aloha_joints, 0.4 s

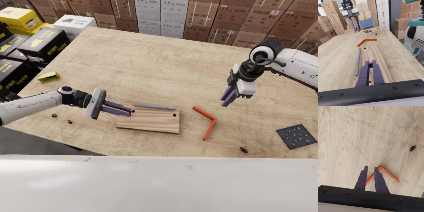R joints 67 56 -77 99 -104 86 -43, 461 -300 108, 0 0 -100, -100 9 0, 22. L joints 52 53 -88 74 155 -62 58, 416 152 74, -9 -92 -37, -99 13 -8, 12. Torso joints 399. Base. Camera 138 1 593, 52 1 -86, 1 -100 0
[0.907, 0.934, -1.540, 1.299, 2.711, -1.088, 1.007, 0.09, 1.166, 0.977, -1.343, 1.731, -1.808, 1.495, -0.744, 0.17, 0.399, 0.000, 0.000, 0.000]

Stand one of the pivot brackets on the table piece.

[0.815, 0.863, -1.469, 1.182, 2.710, -1.137, 1.029, 0.08, 1.167, 0.976, -1.343, 1.729, -1.807, 1.497, -0.745, 0.17, 0.399, 0.000, 0.000, 0.000]
